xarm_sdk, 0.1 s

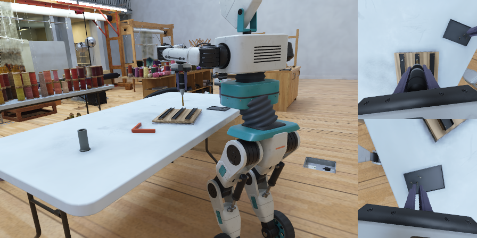R 489 -177 52, 0 -1 -100, 100 9 0, 10. L 565 106 174, 0 0 -100, -57 -82 0, 37. Base. Camera -877 878 409, 86 -44 -26, -47 -88 -5
right.set_servo_cartesian([489.0, -177.4, 52.2, -179.7, 0.3, 95.3])
right.set_gripper_position(67)
left.set_servo_cartesian([565.3, 106.4, 174.4, 179.8, 0.1, -35.0])
left.set_gripper_position(247)
base.move(0.0, 0.0, 0.0)

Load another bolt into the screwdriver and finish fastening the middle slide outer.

right.set_servo_cartesian([487.7, -172.4, 45.2, -179.7, 0.3, 90.8])
left.set_servo_cartesian([565.1, 106.3, 175.9, 179.8, 0.1, -35.0])
left.set_gripper_position(68)
base.move(-0.3, 0.0, 0.0)
